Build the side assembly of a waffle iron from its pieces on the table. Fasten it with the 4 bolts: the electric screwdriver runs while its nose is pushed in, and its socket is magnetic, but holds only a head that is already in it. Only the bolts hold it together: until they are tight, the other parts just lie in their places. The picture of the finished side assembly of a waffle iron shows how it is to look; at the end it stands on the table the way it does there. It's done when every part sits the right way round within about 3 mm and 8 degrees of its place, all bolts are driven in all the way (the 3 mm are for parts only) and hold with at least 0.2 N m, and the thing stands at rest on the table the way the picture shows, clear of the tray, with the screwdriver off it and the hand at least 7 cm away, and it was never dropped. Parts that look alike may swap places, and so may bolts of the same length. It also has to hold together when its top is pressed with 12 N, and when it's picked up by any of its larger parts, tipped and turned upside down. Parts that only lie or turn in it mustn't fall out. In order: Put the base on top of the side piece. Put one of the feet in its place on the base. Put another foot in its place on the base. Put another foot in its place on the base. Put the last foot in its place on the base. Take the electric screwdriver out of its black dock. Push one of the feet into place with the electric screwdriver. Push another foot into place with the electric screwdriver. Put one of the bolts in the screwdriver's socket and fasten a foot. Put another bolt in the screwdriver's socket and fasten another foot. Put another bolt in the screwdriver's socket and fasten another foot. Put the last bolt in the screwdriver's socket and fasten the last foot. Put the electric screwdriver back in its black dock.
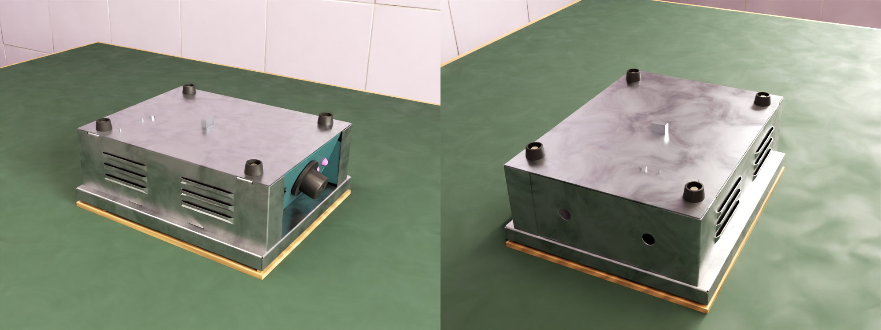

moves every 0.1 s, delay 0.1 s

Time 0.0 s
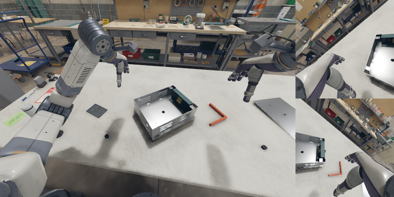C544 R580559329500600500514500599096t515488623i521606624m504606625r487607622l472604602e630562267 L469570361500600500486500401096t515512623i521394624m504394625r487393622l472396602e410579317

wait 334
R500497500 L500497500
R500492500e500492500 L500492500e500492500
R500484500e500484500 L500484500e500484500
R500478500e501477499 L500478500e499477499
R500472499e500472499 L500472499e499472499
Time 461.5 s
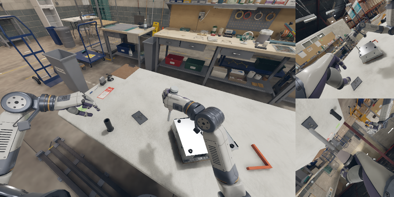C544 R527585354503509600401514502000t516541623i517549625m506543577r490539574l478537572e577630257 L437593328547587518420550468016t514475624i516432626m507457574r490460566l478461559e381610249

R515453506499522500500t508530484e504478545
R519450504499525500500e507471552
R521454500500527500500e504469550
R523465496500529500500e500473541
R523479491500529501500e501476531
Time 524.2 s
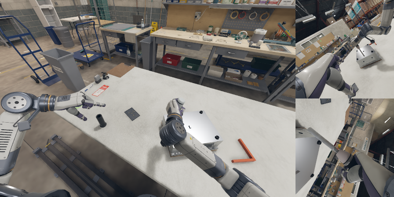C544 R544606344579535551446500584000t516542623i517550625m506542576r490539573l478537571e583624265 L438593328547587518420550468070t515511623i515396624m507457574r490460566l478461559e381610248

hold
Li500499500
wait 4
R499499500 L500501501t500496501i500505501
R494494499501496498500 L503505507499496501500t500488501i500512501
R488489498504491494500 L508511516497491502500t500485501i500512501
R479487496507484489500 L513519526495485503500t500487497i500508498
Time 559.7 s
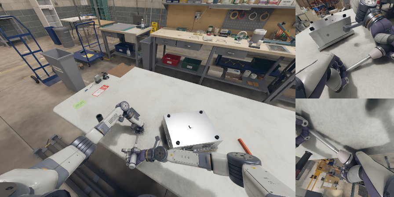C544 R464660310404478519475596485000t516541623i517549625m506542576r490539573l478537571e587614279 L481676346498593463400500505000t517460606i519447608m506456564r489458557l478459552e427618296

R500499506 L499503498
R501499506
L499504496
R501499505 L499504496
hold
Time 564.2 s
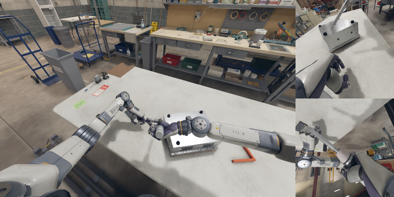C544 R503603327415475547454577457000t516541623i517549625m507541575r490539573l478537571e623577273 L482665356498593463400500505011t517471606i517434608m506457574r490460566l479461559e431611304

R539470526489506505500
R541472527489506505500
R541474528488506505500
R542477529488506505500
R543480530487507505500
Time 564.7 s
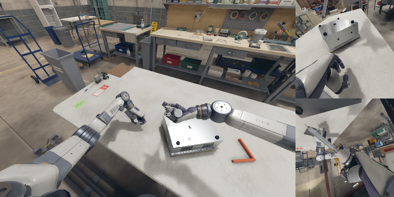C544 R523591341422479560443563448000t516541623i517549625m507541575r490539573l478537571e629571266 L482665356498593463400500505011t517471606i517434608m506457574r490460566l479461559e431611304

R544483530487507505500
R545486530487507506500
R545489530487507506500
R546493531487507506500
R545498531487507505500
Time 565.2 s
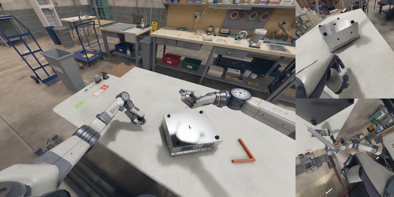C544 R545585356432486572431545443000t516541623i517549625m507541575r490539573l478537571e631568263 L482665356498593463400500505011t517471606i517434608m506457574r490460566l479461559e431611304

R546502532487507505500e498496506
R545506531487507505500
R544509531487507505500
R543514530487507505500
R542518530487507505500
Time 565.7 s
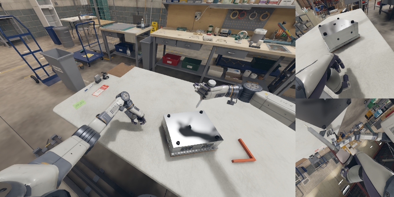C544 R568588372441497581422526444000t516541623i517549625m507541575r490539573l478537571e629568268 L482665356498593463400500505011t517471606i517434608m506457574r490460566l479461559e431611304

R538522527488506505500
R533524523490506504500
R525523517492504502500
R517519512494503501500
R510513507
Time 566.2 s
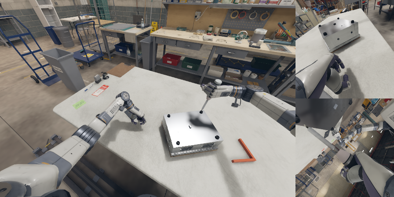C544 R582599382447506585416512447000t516541624i517549625m507541575r490539573l478537571e622572277 L482665356498593463400500506011t517471606i517434608m506457574r490460566l479461559e431611304

R504507503498502500500
hold
hold
hold
hold
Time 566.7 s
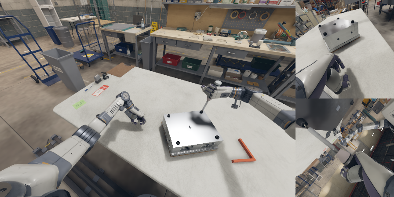C544 R584601383448507585415511448000t516541624i517549625m507541575r490539573l478537571e622573277 L482665356498593463400500505011t517471606i517434608m506457574r490460566l479461559e431611304

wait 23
Rt507531484
hold
hold
hold
hold
hold
hold
hold
hold
Rt508531484i507468481
hold
hold
Rt508530484
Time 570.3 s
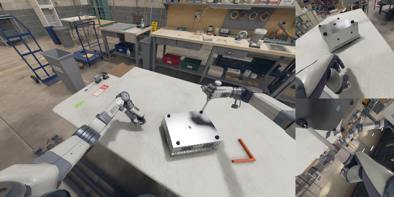C544 R584601383448507585415511448000t516542623i517550625m507541575r490539573l478537571e622573277 L482665356498593463400500505011t517471606i517434608m506457574r490460566l479461559e431611304

hold
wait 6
R498499500t507530484
R496499500
R497500500
R499502500i508467480
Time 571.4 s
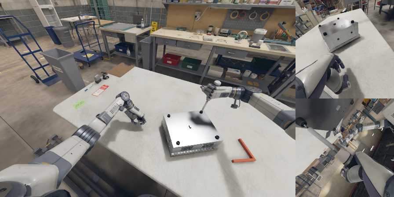C544 R583601383448507585415511448000t516542623i517550625m507541575r490539573l478537571e622573277 L482665356498593463400500505011t517471606i517434608m506457574r490460566l479461559e431611304

R500504500
R500504500
R500503500
hold
R499501500
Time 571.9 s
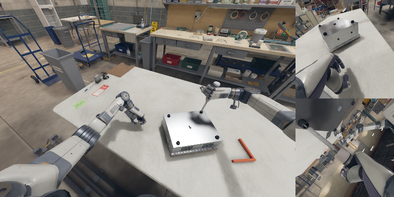C544 R583603383448507585415511448000t516542623i517550625m507541575r490539573l478537571e621574278 L482665356498593463400500505011t517471606i517434608m506457574r490460566l479461559e431611304

R500501499
R500502499
R500502499
R500503500
R500499500
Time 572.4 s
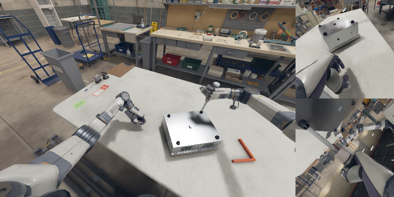C544 R583604383448507585415511448000t516542623i517550625m507541575r490539573l478537571e621574278 L482665357498593463400500505011t517471606i517434608m506457574r490460566l479461559e431611304

Rt507530485
hold
hold
hold
hold
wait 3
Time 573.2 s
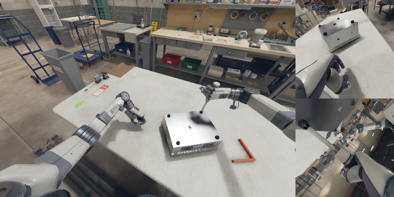C544 R583604383448507585415511448000t515542623i517549625m507541575r490539573l478537571e621574278 L482665356498593463400500505011t517471606i517434608m506457574r490460566l479461559e431611304

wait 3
Ri507467480
hold
Rt506530484
hold
Ri507467480
R501498499
R501497499
hold
R500499500
hold
R500501500
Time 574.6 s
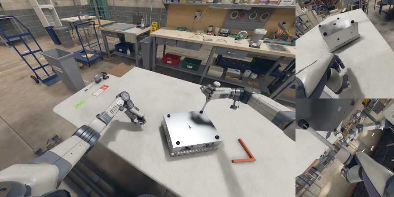C544 R583603383448507585415511448000t515542623i517549625m507541575r490539573l478537571e621574278 L482665356498593463400500505011t517471606i517434608m506457574r490460566l479461559e431611304

R500501500
R500502500t508530485
R500502500
R500502499
R500502499
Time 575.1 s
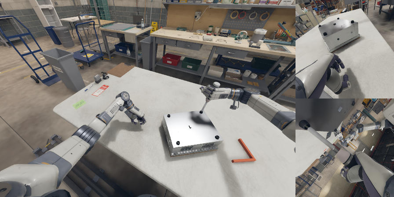C544 R583604383448507585415511448000t516541623i517549625m507541575r490539573l478537571e621575278 L482665356498593463400500505011t517471606i517434608m506457574r490460566l479461559e431611304

R500501500
R500502500
R499502500
R499502499
R499501500t507530484
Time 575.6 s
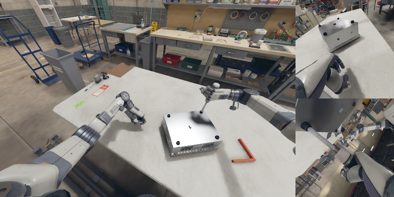C544 R583606383448507585415511448000t516541623i517549625m507541575r490539573l478537571e620575278 L482665356498593463400500505011t517471606i517434608m506457574r490460566l479461559e431611304

R500501499
R500502500
R500502500
R500499500
R500499500
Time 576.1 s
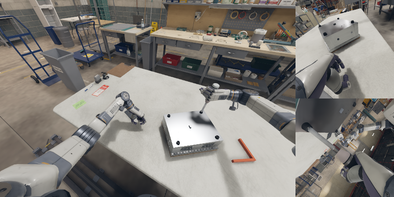C544 R583606383448507585415511448000t516542623i517549625m507541575r490539573l478537571e620575279 L482665357498593463400500505011t517471606i517434608m506457574r490460566l479461559e431611304

hold
hold
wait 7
R500501500
R500504500
R499507501
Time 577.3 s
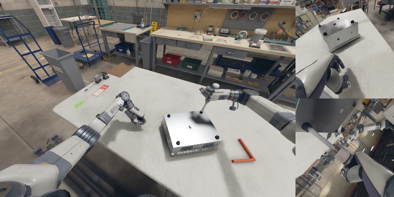C544 R583606383448507585415511448000t516542623i517549625m507541575r490539573l478537571e620575278 L482665356498593463400500505011t517471606i517434608m506457574r490460566l479461559e431611304

R499509501
R499507502
R500505501
hold
hold
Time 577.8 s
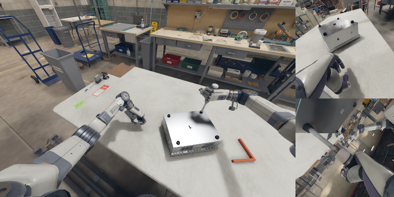C544 R583607384448508585416511448000t516542623i517549625m507541575r490539573l478537571e620576279 L482665357498593463400500505011t517471606i517434608m506457574r490460566l479461559e431611304

R501505500
hold
R502505501
R501505501
hold
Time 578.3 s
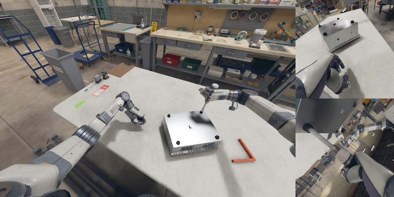C544 R583607384448508585415511448000t516542623i517549625m507541575r490539573l478537571e619576280 L482665357498593463400500505011t517471606i517434608m506457574r490460566l479461559e431611304

R499504501
hold
R499505500
hold
R500505499
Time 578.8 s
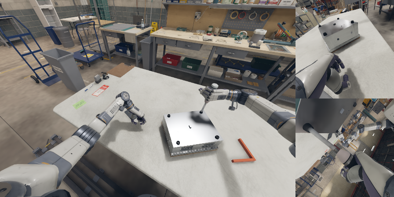C544 R583607384448508585415511448000t516542623i517549625m507541575r490539573l478537571e619576280 L482665357498593463400500505011t517471606i517434608m506457574r490460566l479461559e431611304

R501504499
R502505499
hold
hold
R501505501
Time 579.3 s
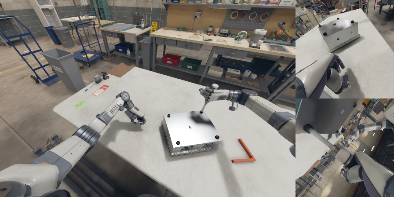C544 R583608384448508585416511448000t516542623i517549625m507541575r490539573l478537571e620576279 L482665357498593463400500505011t517471606i517434608m506457574r490460566l479461559e431611304

hold
R500505502
hold
R499504501
R500504500t508530485
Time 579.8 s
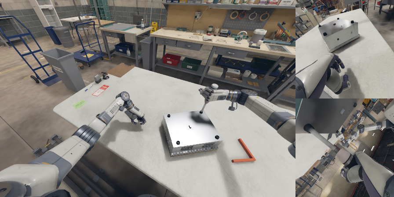C544 R583608384448508585416511448000t516542623i517549625m507541575r490539573l478537571e619576280 L482665357498593463400500505011t517471606i517434608m506457574r490460566l479461559e431611304

R500505499
hold
hold
R501504500
hold
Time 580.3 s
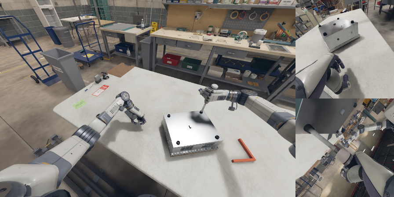C544 R583608384448508585416511448000t516541623i517549625m507541575r490539573l478537571e619576280 L482665357498593463400500505011t517471606i517434608m506457574r490460566l479461559e431611304

hold
R500505501
Rt507530484
hold
hold
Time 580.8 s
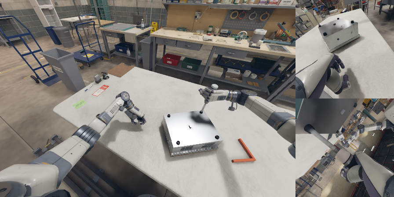C544 R583608384448508585416511448000t516541623i517549625m507541575r490539573l478537571e619576280 L482665357498593463400500505011t517471606i517434608m506457574r490460566l479461559e431611304

R501505500
hold
hold
hold
hold
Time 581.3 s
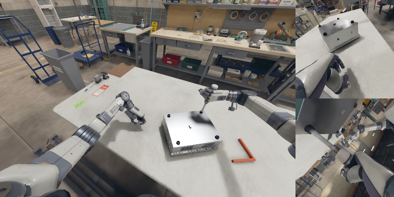C544 R583608384448508585416511448000t516541623i517549625m507541575r490539573l478537571e619576280 L482665357498593463400500505011t517471606i517434608m506457574r490460566l479461559e431611304

hold
R500505501
hold
hold
hold
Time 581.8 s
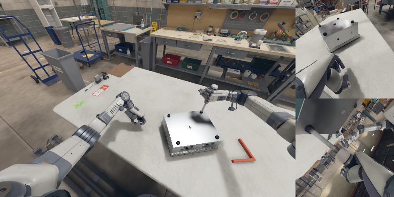C544 R583609384448508585416511447000t516541623i517549625m507541575r490539573l478538571e619576280 L482665357498593463400500505011t517471606i517434608m506457574r490460566l479461559e431611304

hold
hold
hold
Re485543493
hold
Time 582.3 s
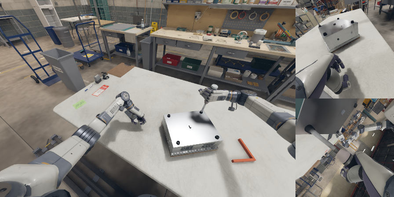C544 R583609384448508585416511448000t516541623i517549625m507541575r490539573l478538571e618578280 L482665357498593463400500505011t517471606i517434608m506457574r490460566l479461559e431611304

hold
hold
hold
hold
R501502500
